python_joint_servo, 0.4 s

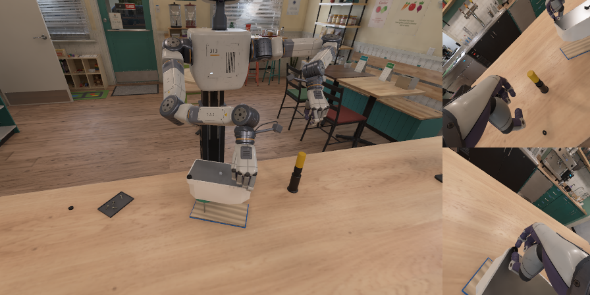R joints 58 7 -51 67 15 -84 56, 709 -63 200, 0 -1 -100, 96 -26 0, 4, tips 17 33 107, 18 59 108, 6 45 65, -10 42 58, -22 41 53. L joints 118 79 -127 129 59 -52 51, 470 298 272, 1 0 -100, -99 17 -1, 17, tips 17 -24 107, 17 -69 108, 7 -44 74, -10 -40 66, -21 -39 59. Torso joints 758. Base. Camera 1192 -284 687, -81 22 -55, 25 97 2
right.servo_j([1.018, 0.127, -0.890, 1.172, 0.269, -1.460, 0.977])
right.gripper.move(0.004)
right.move_thumb(0.017, 0.033, 0.107)
right.move_index(0.018, 0.059, 0.108)
right.move_middle(0.006, 0.045, 0.065)
right.move_ring(-0.010, 0.042, 0.058)
right.move_little(-0.022, 0.041, 0.053)
left.servo_j([2.052, 1.378, -2.208, 2.256, 1.037, -0.915, 0.892])
left.gripper.move(0.017)
left.move_thumb(0.017, -0.024, 0.107)
left.move_index(0.017, -0.069, 0.108)
left.move_middle(0.007, -0.044, 0.074)
left.move_ring(-0.010, -0.040, 0.066)
left.move_little(-0.021, -0.039, 0.059)
torso.move(0.758)
base.move(0.000, 0.000, 0.000)

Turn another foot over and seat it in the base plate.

right.servo_j([1.012, 0.130, -0.891, 1.179, 0.267, -1.460, 0.979])
right.gripper.move(0.000)
right.move_thumb(0.018, 0.034, 0.105)
right.move_index(0.019, 0.054, 0.106)
right.move_little(-0.021, 0.041, 0.053)
left.gripper.move(0.018)
